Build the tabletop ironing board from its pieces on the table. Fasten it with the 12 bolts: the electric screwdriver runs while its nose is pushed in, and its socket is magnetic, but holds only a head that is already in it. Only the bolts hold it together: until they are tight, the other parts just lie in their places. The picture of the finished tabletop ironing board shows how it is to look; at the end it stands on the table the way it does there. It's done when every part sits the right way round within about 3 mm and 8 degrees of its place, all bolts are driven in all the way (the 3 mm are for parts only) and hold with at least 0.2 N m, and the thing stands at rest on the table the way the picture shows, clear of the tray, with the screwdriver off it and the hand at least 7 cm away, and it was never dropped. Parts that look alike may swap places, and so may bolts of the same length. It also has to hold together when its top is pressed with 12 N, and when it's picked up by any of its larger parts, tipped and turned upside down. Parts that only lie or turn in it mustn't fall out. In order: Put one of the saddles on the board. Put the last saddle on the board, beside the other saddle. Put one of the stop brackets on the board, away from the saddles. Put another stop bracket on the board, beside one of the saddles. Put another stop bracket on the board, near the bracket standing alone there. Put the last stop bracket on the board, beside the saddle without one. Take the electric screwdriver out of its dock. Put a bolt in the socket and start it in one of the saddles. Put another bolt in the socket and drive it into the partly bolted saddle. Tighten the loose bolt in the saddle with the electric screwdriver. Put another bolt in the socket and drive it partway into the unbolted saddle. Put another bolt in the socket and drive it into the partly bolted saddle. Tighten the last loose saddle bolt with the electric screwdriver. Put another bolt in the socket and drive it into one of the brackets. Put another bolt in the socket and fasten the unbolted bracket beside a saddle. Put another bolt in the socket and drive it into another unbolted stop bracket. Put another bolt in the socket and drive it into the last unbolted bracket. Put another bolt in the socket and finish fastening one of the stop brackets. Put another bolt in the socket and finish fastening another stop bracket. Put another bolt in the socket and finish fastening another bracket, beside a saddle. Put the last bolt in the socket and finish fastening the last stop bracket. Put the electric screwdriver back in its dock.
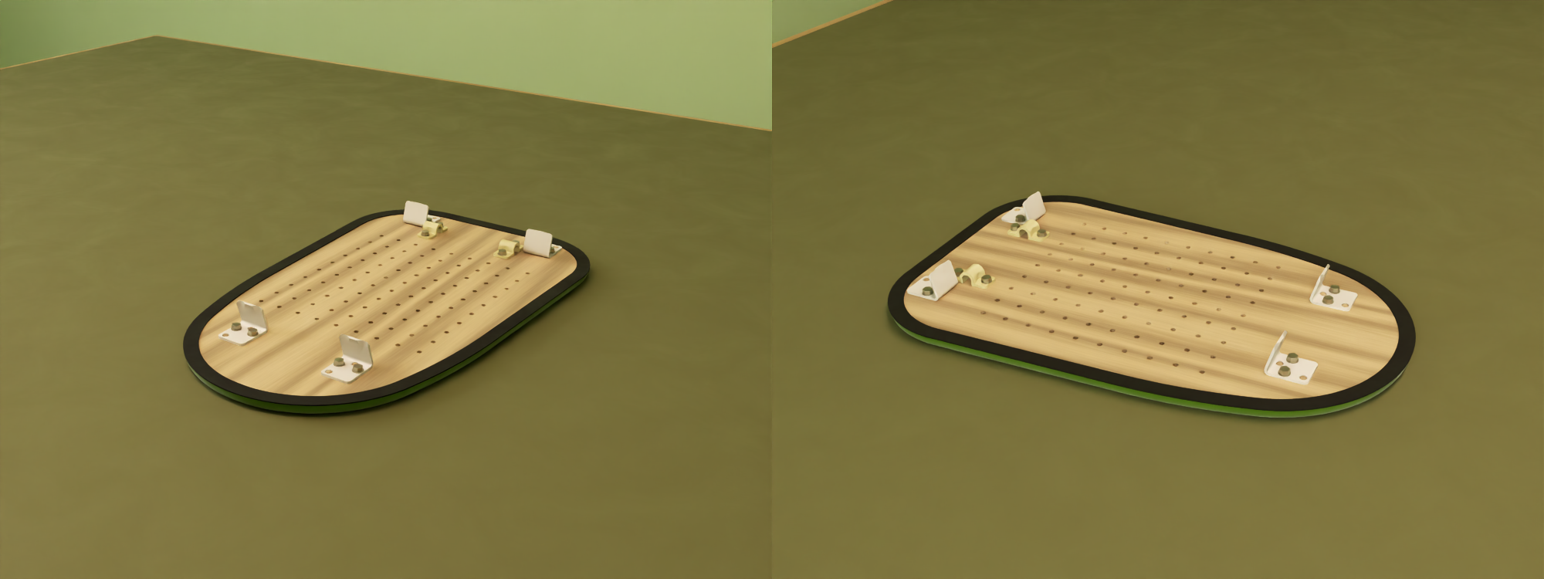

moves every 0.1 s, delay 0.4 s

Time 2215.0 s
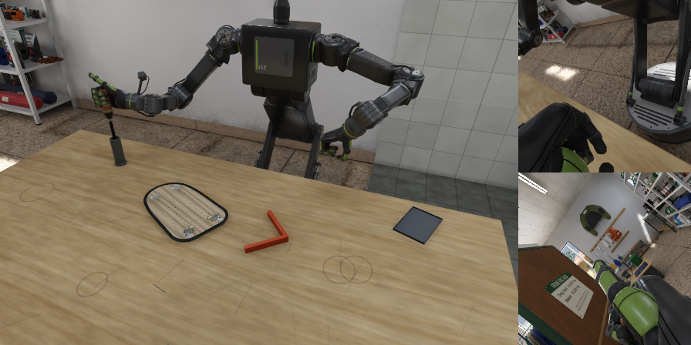C532 R353612546420491441442487581000t565595580i522532566m506529560r489526558l471544573e419641625 L563649501500600500559500419003t517466607i518440608m506457574r490460566l478461559e623597534

R500516501
R500513502
R501507502
hold
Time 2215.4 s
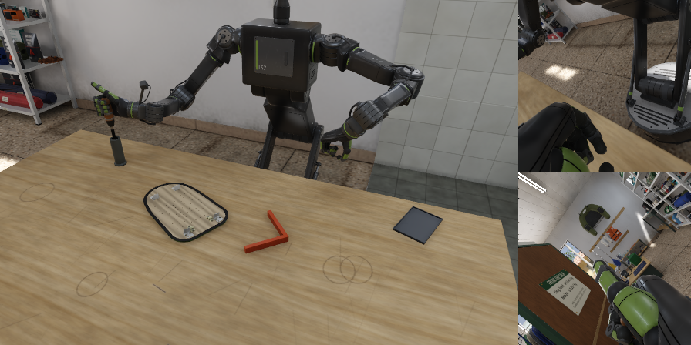C532 R354620546420491441442487580000t565595580i522532566m506529560r489526558l471544573e421643626 L563649501500600500559500419003t517466607i518440608m506457574r490460566l478461559e623597534

hold
hold
hold
hold
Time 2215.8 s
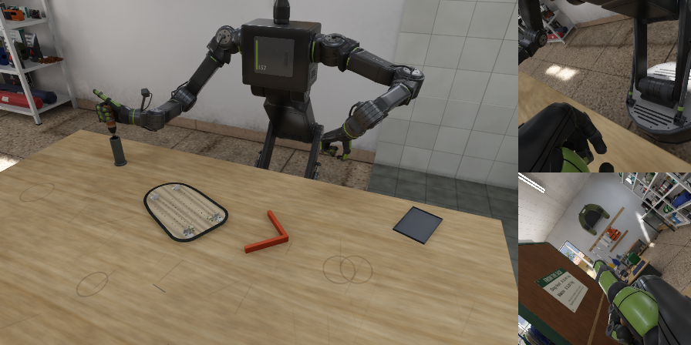C532 R354625546420491441442487580000t565595580i522532566m506529560r489526558l471544573e422644626 L563649501500600500559500419003t517466607i518440608m506457574r490460566l478461559e623597534

hold
R500499501
R500501501
R500503501
R500504501
R500504500
R500504501e498499500
R501503501
